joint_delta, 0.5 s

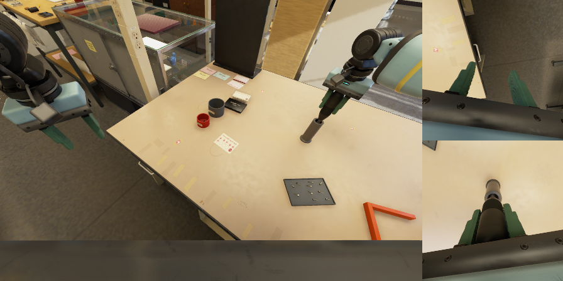R joints 115 43 -92 55 91 -89 59, 628 -421 183, 0 0 -100, 73 69 0, 36. L joints 120 63 -82 120 -81 100 -93, 419 297 269, 0 0 -100, -49 87 0, 56. Torso joints 426. Base. Head 0 52. Camera 179 -1 567, 62 0 -79, 0 -100 0

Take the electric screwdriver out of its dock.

R574481517468504412488490 L496501497501497497499500 T502 B500500500
